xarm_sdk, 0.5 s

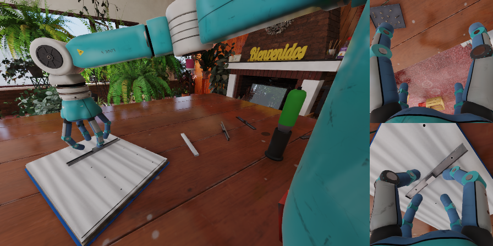R 545 -109 53, -1 -1 -100, -98 -21 1, 48, tips 0 -31 123, 31 0 123, 0 31 123, -30 0 123. L 400 253 325, 0 0 -100, 0 -100 0, 126, tips 0 73 123, 73 0 123, 0 -73 123, -73 0 123. Base. Head -47 25. Camera 140 -67 253, 62 -66 -42, -73 -68 0
right.set_servo_cartesian([545.0, -108.6, 53.4, 179.6, -0.2, -77.6])
right.set_gripper_position(324)
right.move_thumb(0.0, -30.7, 122.8)
right.move_index(31.1, 0.0, 123.0)
right.move_middle(0.0, 30.8, 123.3)
right.move_ring(-30.5, 0.0, 123.3)
left.set_servo_cartesian([399.6, 253.3, 325.1, 179.8, 0.0, 0.0])
left.set_gripper_position(850)
left.move_thumb(0.0, 72.7, 123.1)
left.move_index(72.8, 0.0, 123.1)
left.move_middle(0.0, -72.8, 123.1)
left.move_ring(-72.8, 0.0, 123.1)
base.move(0.0, 0.0, 0.0)
head.move(-47.1, 25.0)

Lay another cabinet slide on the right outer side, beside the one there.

right.set_servo_cartesian([543.2, -110.4, 80.1, 179.6, -0.2, -77.6])
right.set_gripper_position(325)
right.move_thumb(0.0, -30.8, 122.8)
right.move_index(31.0, 0.0, 123.0)
right.move_middle(0.0, 30.9, 123.3)
right.move_ring(-30.4, 0.0, 123.4)
base.move(0.1, 0.0, 0.0)
head.move(-47.0, 25.0)
